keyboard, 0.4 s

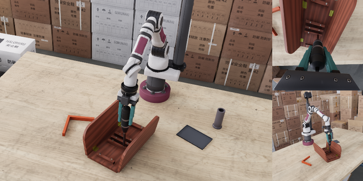R 24 1008 1159, -5 99 -12, 92 0 -38, 37. Camera 1195, 4 59 81, 100 -7 0

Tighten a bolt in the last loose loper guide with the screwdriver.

> f1 x10
